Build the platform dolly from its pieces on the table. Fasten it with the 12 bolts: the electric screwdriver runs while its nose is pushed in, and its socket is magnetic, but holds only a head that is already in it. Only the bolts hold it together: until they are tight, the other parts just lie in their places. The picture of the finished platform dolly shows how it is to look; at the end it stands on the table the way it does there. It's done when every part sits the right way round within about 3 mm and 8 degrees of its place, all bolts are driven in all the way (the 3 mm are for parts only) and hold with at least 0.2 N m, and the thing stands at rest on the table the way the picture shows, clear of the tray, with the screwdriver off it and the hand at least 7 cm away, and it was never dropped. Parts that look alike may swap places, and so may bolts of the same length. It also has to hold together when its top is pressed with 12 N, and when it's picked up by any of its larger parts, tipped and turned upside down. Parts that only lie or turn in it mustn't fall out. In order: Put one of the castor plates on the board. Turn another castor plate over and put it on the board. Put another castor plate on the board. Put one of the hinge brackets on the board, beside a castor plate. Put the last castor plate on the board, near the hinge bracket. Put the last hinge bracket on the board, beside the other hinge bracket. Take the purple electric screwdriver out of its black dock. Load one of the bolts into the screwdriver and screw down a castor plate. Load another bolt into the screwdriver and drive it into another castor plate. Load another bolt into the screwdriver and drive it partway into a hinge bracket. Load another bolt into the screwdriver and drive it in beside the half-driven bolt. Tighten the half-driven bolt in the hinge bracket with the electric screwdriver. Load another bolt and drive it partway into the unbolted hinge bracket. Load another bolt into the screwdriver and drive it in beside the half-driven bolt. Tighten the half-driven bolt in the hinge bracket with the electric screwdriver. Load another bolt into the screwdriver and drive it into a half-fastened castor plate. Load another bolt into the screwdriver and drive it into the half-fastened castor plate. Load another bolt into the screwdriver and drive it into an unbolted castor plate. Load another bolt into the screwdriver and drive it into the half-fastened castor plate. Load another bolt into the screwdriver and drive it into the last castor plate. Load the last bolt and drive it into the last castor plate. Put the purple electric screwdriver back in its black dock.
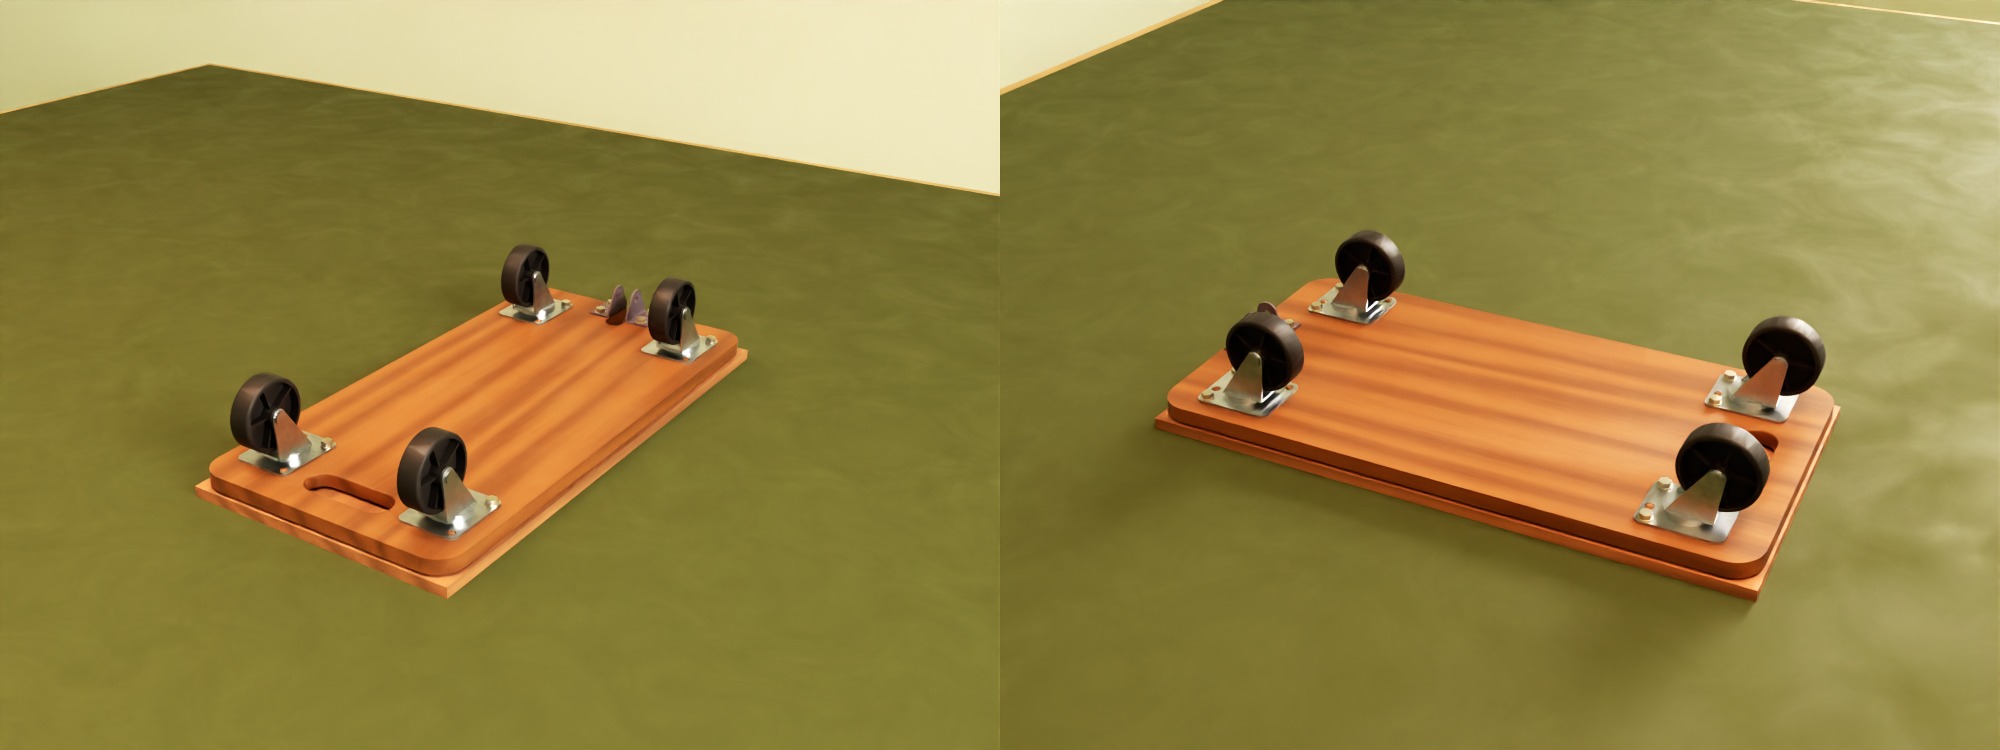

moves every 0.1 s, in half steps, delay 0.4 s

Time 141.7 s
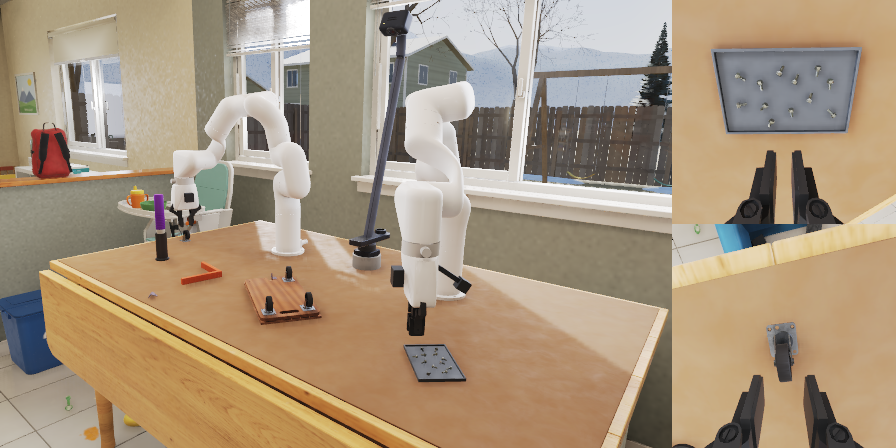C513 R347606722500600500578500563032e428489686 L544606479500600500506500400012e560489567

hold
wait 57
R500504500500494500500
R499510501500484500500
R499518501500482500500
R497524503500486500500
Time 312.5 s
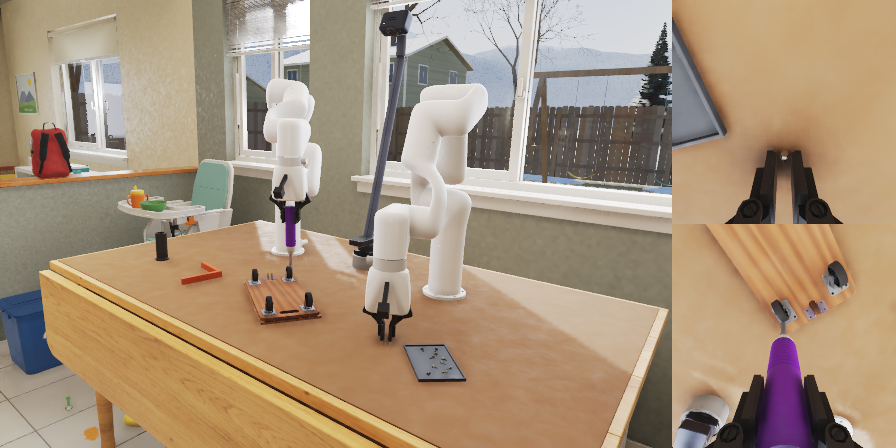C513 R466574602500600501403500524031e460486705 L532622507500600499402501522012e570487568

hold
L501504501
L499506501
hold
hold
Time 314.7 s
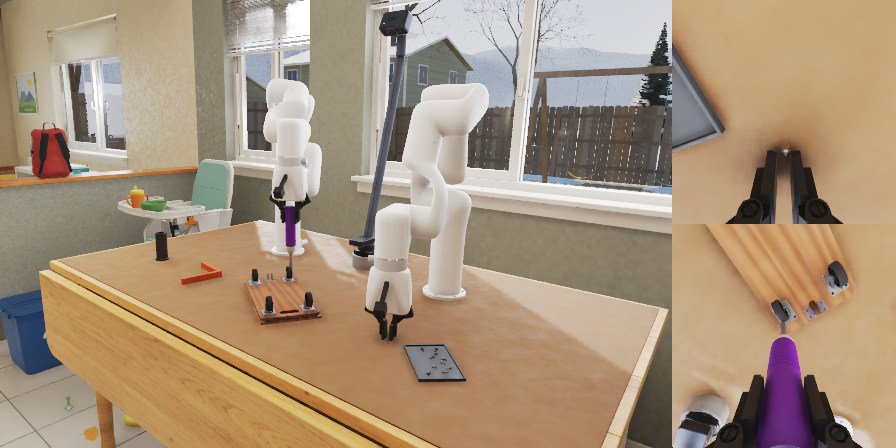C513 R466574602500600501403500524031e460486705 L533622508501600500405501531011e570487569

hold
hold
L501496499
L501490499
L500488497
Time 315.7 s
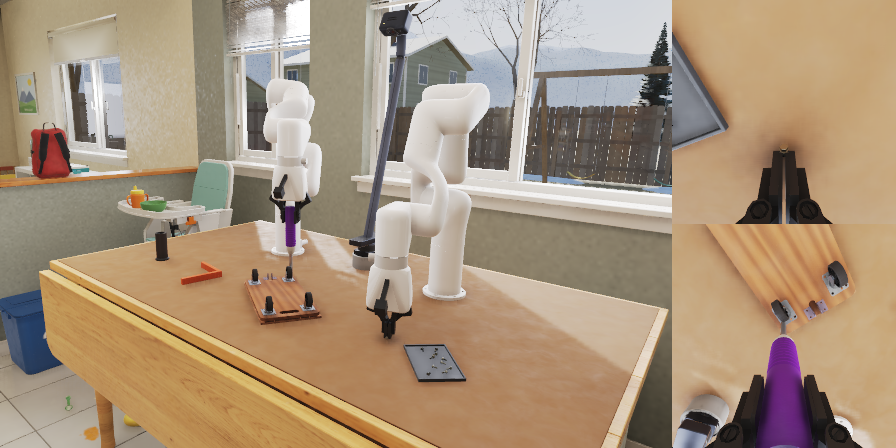C513 R466574602500600501403500524031e460486705 L533621508501600499405501531002e571486570

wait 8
R497506503 L500498500
R495500506499500499500 L499490501
R486498509498500496500 L499482501
R472502510498500490500 L500476500
R457506512498502485500 L499474499
R452510511496502480500 L496472496499502501500
R451512512495500479500 L493472493499508501500
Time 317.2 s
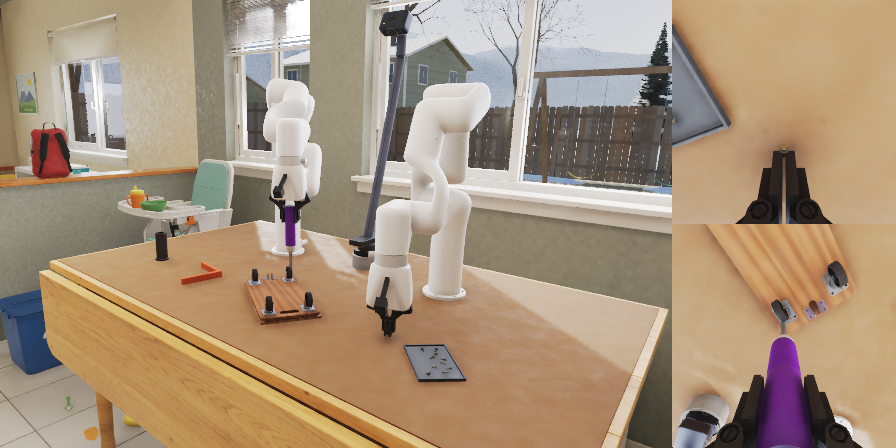C513 R465573603502600500403502524031e460486707 L533618508501600499405501531002e573486572

R451514512495500479500 L485472489496514502500
R451516512495500479500 L478474488493518502500
R452518511495500479500 L472476486490524505500
R457518509496500480500 L472482483490526505500
R461518510495502482500 L472484483490528508500
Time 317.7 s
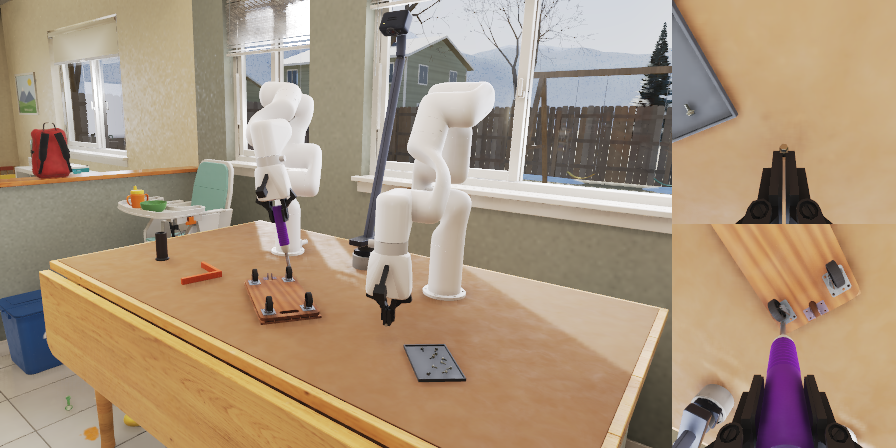C513 R455574605523597495406524523031e458487710 L532611507500600498406501535002e577485576

R468516509495502485500 L475486486490528508500
R483504504498500490500 L478488488490528508500
R494490500500500494500 L480488492490528508500
R501476501 L481490497490528508500
R499466501499500499500 L483492498492528509500
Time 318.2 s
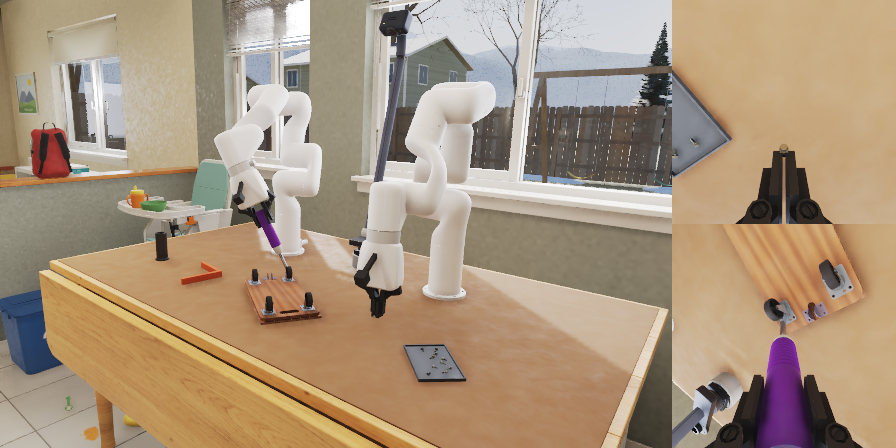C513 R444579608546588489415547522031e455486705 L524606503494599490417500556002e577484577

R494454497 L483496501492528509500
R493442496 L486498504492528509500
R498430487 L489500506495528509500
R508430470500500497500 L492498506493528510500
R525450439500500494500 L492498512493528510500
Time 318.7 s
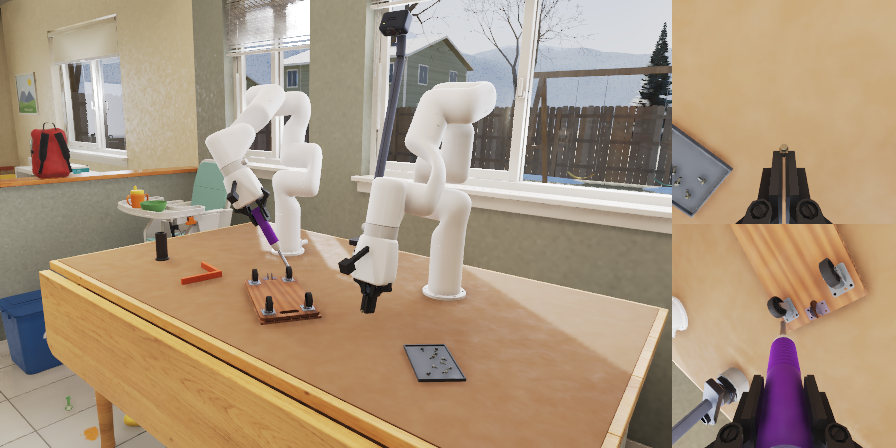C513 R442574608549586489416550521031e455486707 L519603502483597485434500576002e578484579

R538472416498500493500 L494500516495528512500
R545488411498500493500 L495498514496526510500
R549492410497500494500 L495500517496528510500
R550498413497500494500 L497502521496528510500
R550500415497500494500 L500502524498528511500
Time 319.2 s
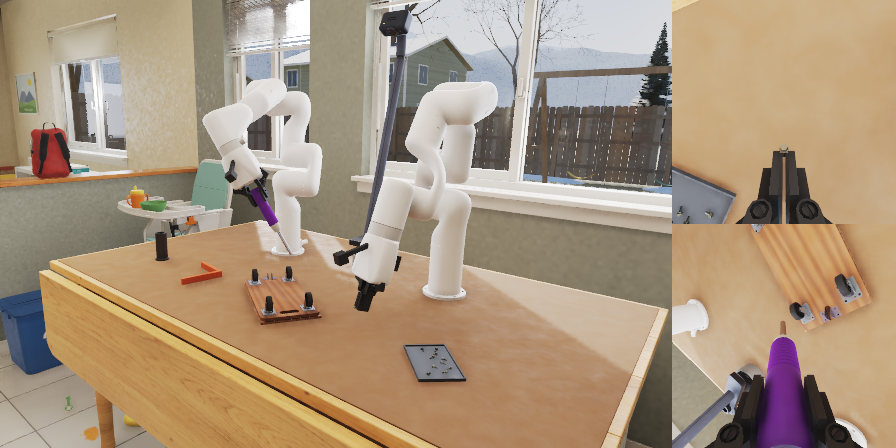C513 R445559599551585489417552521031e454485700 L516603504471594485457501590002e580484580

R550502413498500493500 L500502527498530511500
R552502412498500493500 L504506528499528510500
R554502411497502494500 L509508532501528511500
R552502412497502494500 L512510535501528511500
R551506408497500494500 L513512539501528511500
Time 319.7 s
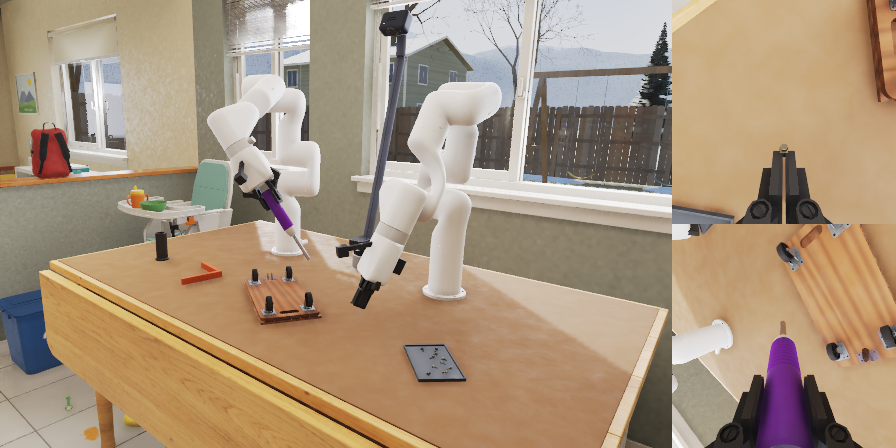C513 R458558575555583488420556520031e452484681 L516603510458590492482500598002e583484581

R545514409498500493500 L515514540502528510500
R543516420497500494500 L513508533502524510500
R537514436 L509504529503522508500
R525506458497502497500 L503498524502516507500
R510500474 L497492519502512504500
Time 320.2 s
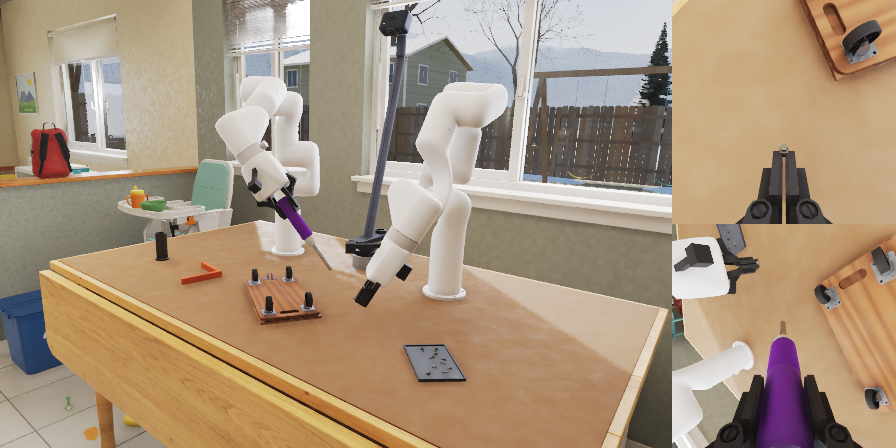C513 R472560550559580487423560520031e452490660 L518605519448585504508500600002e588484582

R503498484 L492488512
R505498488 L487486505
R505498488 L489486501
R505496488 L490490499
R504500496500500497500
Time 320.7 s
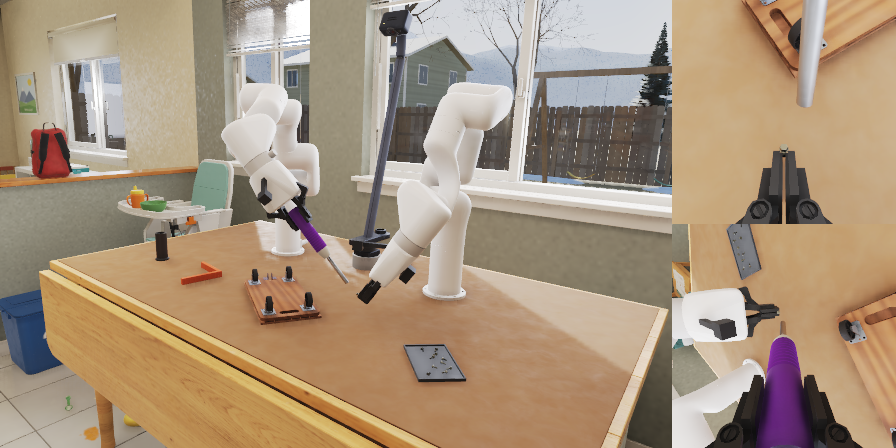C513 R479563537561578486424562520031e452495650 L519605526444582514524500597002e591484583

R501498499
hold
L500498500
hold
L500500500
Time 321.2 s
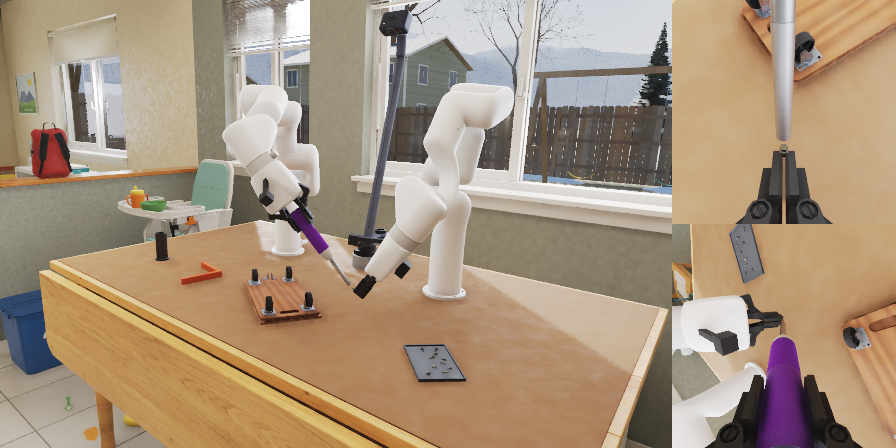C513 R481563535561578486425563519031e452496649 L517603526445582514524500597002e591485584

L501500501
L500500500
hold
hold
hold
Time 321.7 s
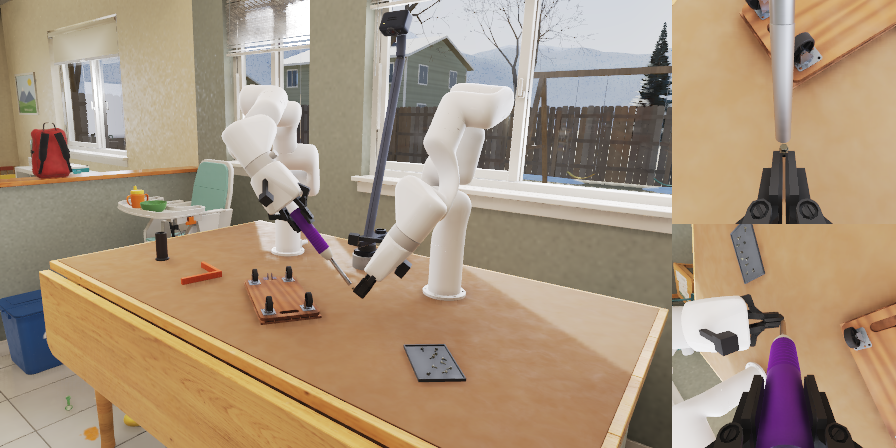C513 R480563535561578486425563519031e452496649 L517603526445582514524500597002e592485584

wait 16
L497496500
L493490502
L492488500
L493492499
L494492500
L494492500
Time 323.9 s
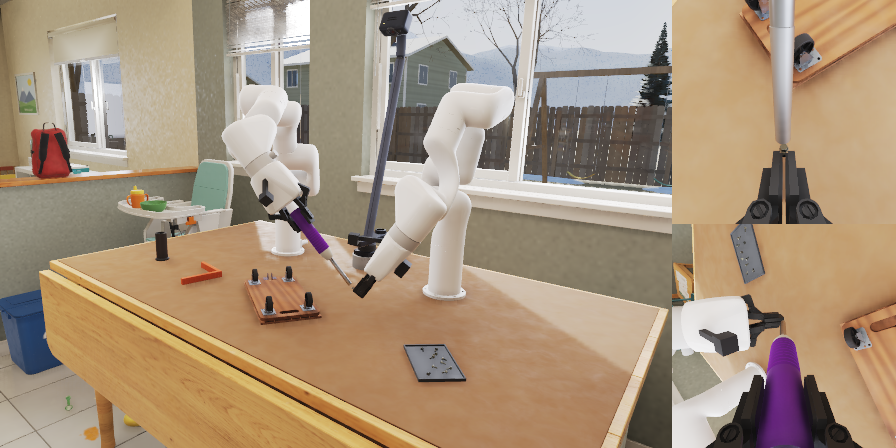C513 R480563535561578486425563519031e452496649 L516602526445582514524500597002e592485585

L496494499
hold
hold
hold
hold
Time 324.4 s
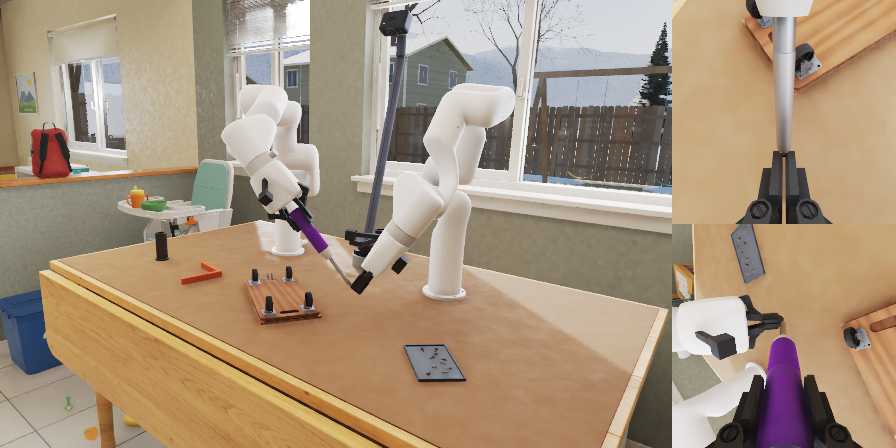C513 R480562535561578485425563519031e452496649 L515600526445582514524500597002e593485585

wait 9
R501500501494492500500
R501500501486480504500 L499498501
R503500503475466507500
R501500501462452509500
R501500501452440511500
R501500501445430513500
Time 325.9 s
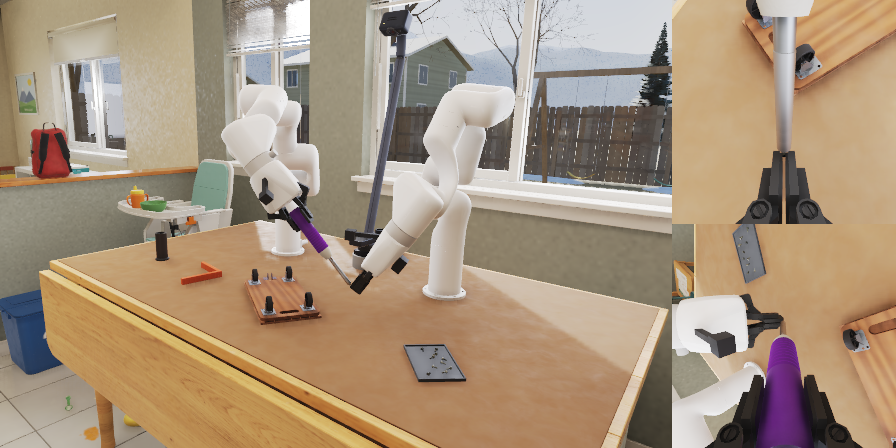C513 R480562535561578485423563511031e452496649 L515600526445582514524500597002e593485585

R503500503444430514500 L500498500
R501502501451436512500e503500500
R501502501461450510500
R501502501474464508500
R499500501485480505500
